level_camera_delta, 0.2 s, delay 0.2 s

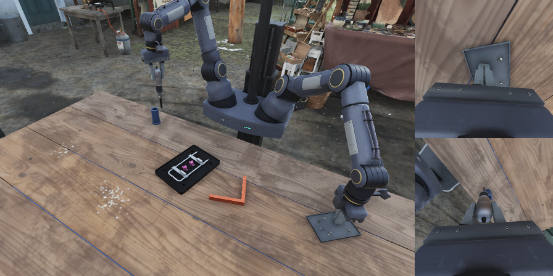R -217 426 976, 0 100 1, -86 0 -51, 34. L 472 698 432, 0 100 1, -9 1 -100, 2. Base. Camera 1474, 1 63 78, 100 -2 0

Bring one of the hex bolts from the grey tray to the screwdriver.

R581502433500500499466 L500500500500500500499 B500500500
